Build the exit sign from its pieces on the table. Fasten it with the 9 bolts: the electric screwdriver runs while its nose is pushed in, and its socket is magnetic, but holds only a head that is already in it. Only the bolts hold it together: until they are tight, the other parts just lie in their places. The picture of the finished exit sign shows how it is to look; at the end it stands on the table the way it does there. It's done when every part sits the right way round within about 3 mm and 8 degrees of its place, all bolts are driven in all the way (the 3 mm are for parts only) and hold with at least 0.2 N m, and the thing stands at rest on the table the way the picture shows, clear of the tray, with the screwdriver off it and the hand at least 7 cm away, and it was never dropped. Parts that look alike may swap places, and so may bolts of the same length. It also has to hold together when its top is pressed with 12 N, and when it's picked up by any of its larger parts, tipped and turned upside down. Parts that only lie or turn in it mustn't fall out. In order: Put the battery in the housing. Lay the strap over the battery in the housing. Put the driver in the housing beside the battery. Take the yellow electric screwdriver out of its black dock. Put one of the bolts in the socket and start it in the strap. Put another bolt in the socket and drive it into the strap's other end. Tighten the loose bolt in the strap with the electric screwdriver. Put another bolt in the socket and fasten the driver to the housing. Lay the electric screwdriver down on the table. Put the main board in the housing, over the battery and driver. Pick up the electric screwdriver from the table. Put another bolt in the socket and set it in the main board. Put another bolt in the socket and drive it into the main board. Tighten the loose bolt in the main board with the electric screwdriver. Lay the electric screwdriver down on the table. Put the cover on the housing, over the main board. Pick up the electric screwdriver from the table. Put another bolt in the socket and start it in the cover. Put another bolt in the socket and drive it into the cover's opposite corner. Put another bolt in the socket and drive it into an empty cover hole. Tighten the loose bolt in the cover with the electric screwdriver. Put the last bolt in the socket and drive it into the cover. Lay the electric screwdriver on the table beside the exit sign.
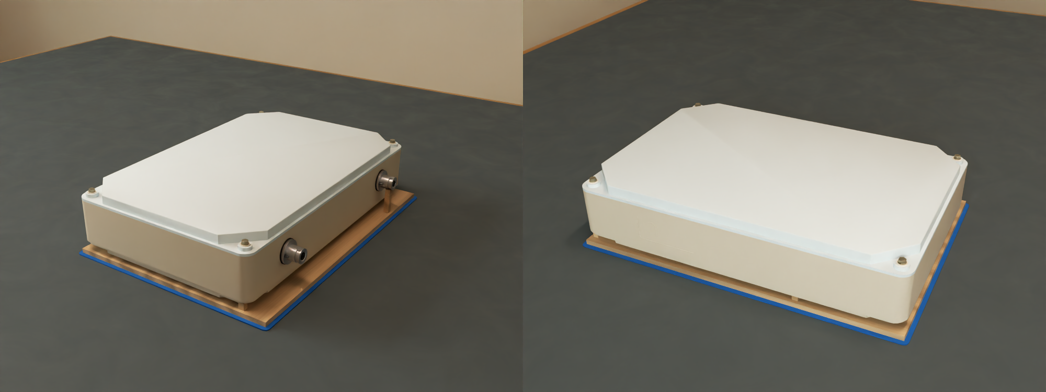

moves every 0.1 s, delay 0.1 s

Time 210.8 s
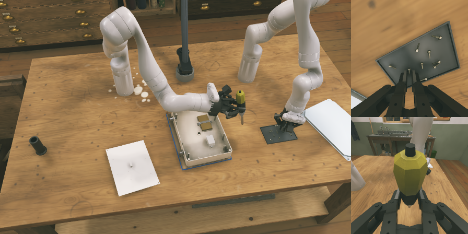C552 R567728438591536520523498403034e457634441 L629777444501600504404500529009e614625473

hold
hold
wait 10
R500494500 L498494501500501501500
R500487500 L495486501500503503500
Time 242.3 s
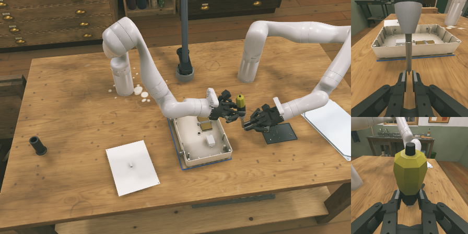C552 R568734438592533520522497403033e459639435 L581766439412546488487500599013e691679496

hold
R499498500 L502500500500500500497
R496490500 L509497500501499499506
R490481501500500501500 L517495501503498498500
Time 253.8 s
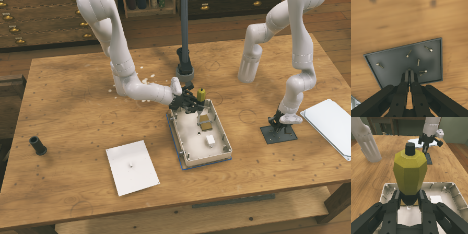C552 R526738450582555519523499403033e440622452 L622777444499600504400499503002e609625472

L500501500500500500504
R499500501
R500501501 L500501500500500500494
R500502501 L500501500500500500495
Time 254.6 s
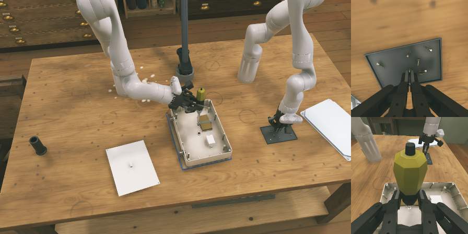C552 R526738450582555519523499403033e440621452 L622776443499600504400499503002e609624472

hold
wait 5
R500501500 L500500500500500500506
R501499500
R501497500
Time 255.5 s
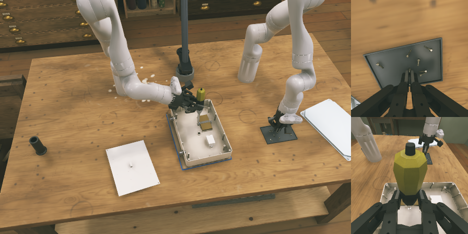C552 R526738450582555519523499403033e440622452 L622777444499600504400499503002e609624472

R501499500 L500500500501500500503
R500500499 L501500500501500500488
R500502500 L500500500500500500500
R500502500
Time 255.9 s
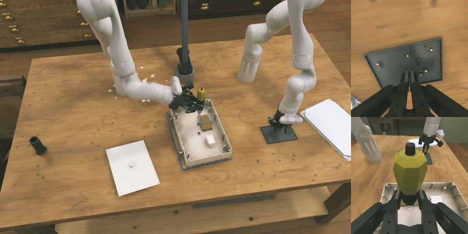C552 R526738450582555519523499403033e440621452 L622777444499600505400499503002e609625472

L500500500
hold
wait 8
R500500499
R500497499
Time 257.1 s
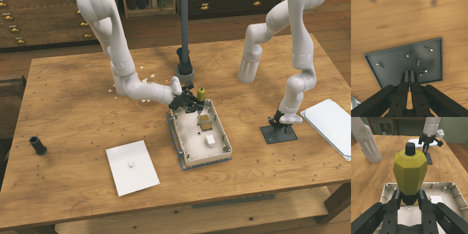C552 R526738450582555519523499403033e440622452 L622777444499600504400499503002e609625472

hold
R500500499
R500502500
R500502500
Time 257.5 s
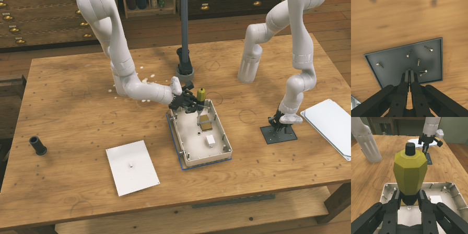C552 R526738450582555519523499403033e440621452 L622777444499600504400499503002e609625472

hold
R500502500
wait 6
R500499500
R499496500
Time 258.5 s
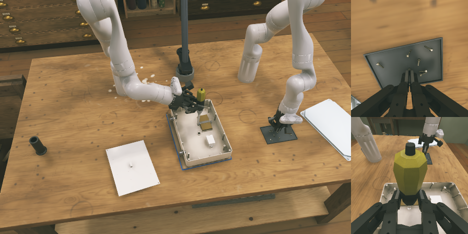C552 R526738450582555519523499403033e440622452 L622777444499600504400499503002e609625472

R499498500
R499500500
R500502500
R500502500
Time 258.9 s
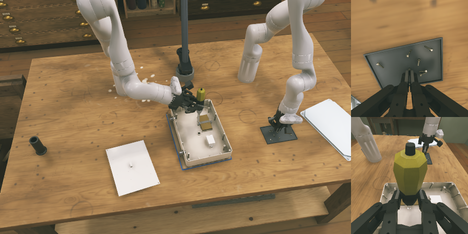C552 R526738450581555519523499403033e440621452 L622777444499600504400499503002e609625472

hold
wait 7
R501499500
R501497501
R501498501
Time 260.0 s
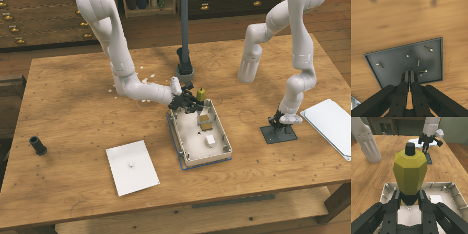C552 R526738450582555519523499403033e440621452 L622777444499600504400499503002e609625472

R501500501
R501502500
R501502499
hold
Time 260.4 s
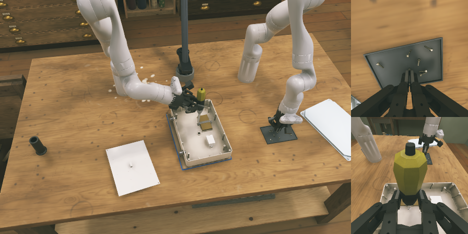C552 R526738450582555519523499403033e440621452 L622777444499600504400499503002e609625472

hold
hold
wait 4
R500501500
R499499500
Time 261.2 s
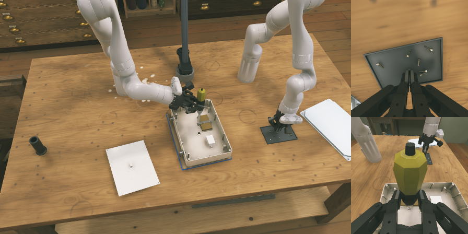C552 R526738450581555519523499403033e440622452 L622777444499600504400499503002e609625472

R499497501
hold
R501500500
R500502500
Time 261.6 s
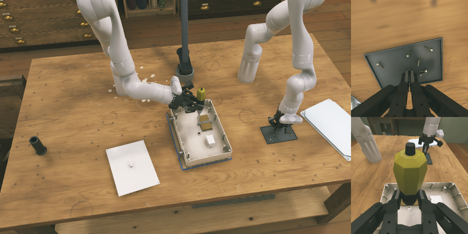C552 R526738450582555519523499403033e440621453 L622777444499600504400499503002e609625472

R500502500
R500501500
hold
hold
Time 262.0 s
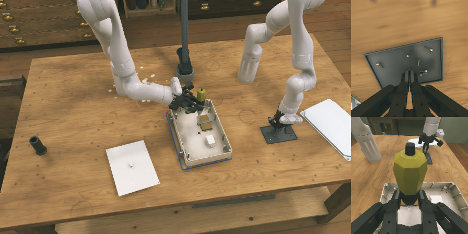C552 R526739450582555519523499403033e440622452 L622777444499600504400499503002e609625472

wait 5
R500501499
R499504498
hold
hold
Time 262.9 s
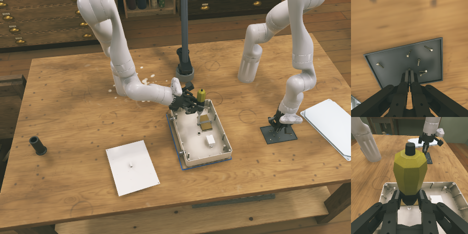C552 R526740450582555519523499403033e441623451 L622777444499600504400499503002e609625472

hold
hold
hold
hold
